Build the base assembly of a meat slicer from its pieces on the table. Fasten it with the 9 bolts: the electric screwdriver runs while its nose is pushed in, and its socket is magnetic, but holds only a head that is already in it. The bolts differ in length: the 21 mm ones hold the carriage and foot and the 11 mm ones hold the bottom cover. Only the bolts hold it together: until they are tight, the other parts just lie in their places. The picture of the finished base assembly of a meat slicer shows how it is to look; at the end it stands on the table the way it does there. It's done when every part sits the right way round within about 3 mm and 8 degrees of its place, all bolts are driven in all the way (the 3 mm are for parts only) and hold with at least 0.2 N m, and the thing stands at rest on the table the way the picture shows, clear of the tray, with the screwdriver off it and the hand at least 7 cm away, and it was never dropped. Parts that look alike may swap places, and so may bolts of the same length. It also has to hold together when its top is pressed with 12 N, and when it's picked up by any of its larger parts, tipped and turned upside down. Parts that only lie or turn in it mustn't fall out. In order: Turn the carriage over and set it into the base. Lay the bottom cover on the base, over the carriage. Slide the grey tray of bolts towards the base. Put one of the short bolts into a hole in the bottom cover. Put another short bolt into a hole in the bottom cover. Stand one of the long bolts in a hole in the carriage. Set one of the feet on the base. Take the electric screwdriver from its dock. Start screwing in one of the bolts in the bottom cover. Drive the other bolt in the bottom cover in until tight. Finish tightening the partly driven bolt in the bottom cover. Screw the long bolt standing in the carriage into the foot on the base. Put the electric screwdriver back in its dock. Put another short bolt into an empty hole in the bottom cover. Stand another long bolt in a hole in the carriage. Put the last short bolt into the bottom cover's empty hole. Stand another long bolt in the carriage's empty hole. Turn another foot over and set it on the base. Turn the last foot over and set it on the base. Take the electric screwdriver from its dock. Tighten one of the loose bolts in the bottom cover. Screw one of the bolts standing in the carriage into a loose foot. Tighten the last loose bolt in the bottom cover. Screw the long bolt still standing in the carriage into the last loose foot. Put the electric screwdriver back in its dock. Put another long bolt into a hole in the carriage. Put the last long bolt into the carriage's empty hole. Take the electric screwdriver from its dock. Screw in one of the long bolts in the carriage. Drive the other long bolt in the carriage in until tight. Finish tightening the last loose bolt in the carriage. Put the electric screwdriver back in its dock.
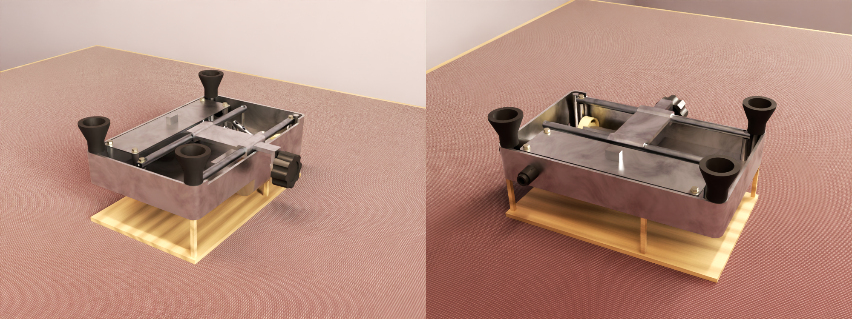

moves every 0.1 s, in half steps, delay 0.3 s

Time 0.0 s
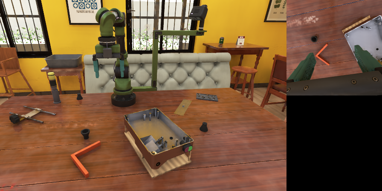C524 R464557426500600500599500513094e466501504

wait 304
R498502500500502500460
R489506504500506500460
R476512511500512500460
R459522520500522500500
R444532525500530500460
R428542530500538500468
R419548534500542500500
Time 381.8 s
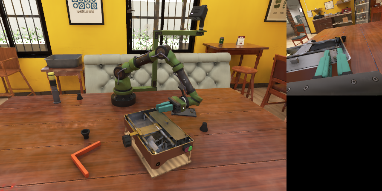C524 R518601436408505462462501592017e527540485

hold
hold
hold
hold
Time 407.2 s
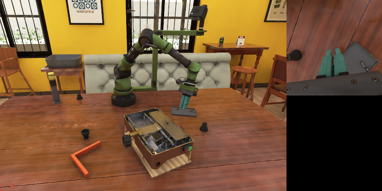C524 R555614463475592469433507574008e504522477

R410452434465486531500
R408454436465488531500
R407456439465488531500
R405462443466490533500
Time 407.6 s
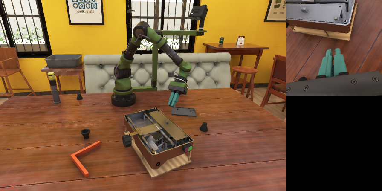C524 R535603449462572443424510564008e498513485

R407472449468490533500
R418486457473490528500e496502491
R434498466477492521500
R457508478485496515500
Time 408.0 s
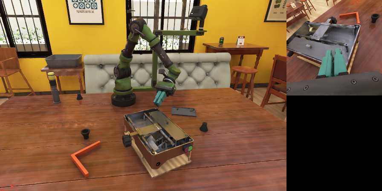C524 R514594436453545424417505555008e493509491

R478512490493498507500
R491508498
R498504498
R500502500500500502500
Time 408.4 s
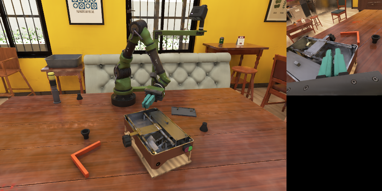C524 R502594429452527417414501550008e493510488

hold
hold
hold
hold
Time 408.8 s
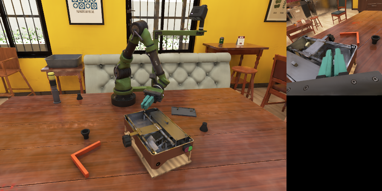C524 R501595429452526416413500550008e494511487

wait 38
R500502500
R500506500
R500506502
R500506502
R500508500
R500508500
R500506500
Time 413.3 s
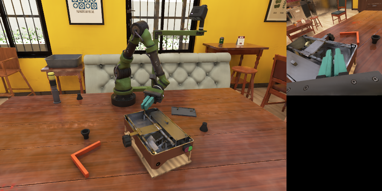C524 R501596429452526416413500550008e495512487

R500506500
R500506498
hold
hold
